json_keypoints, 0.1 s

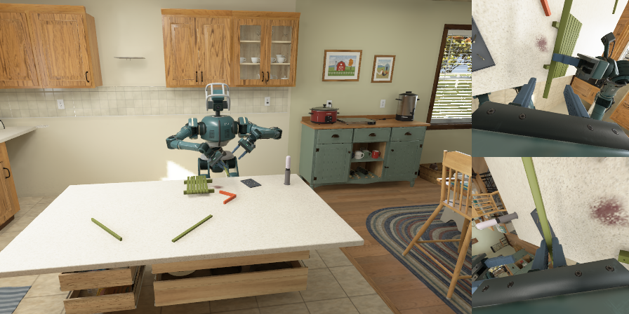R 527 -4 900, 0 70 -72, 0 -72 -70, 10. L 486 86 977, 0 -70 -71, 0 -71 70, 56. Base. Camera 2492 -236 1568, -95 15 -29, 16 99 0
{"right": {"points": [526.3, -88.2, 986.0, 526.5, 6.3, 910.6, 526.6, -14.9, 889.9]}, "left": {"points": [486.3, 169.7, 1062.9, 485.7, 58.6, 1003.9, 485.9, 112.5, 950.8]}, "base": [0.0, 0.0, 0.000]}

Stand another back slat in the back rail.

{"right": {"points": [526.3, -85.9, 982.4, 526.4, 5.4, 903.9, 526.4, -8.9, 889.9]}, "left": {"points": [485.9, 167.1, 1058.8, 485.2, 55.8, 1000.3, 485.3, 109.5, 947.0]}, "base": [0.0, 0.0, 0.001]}
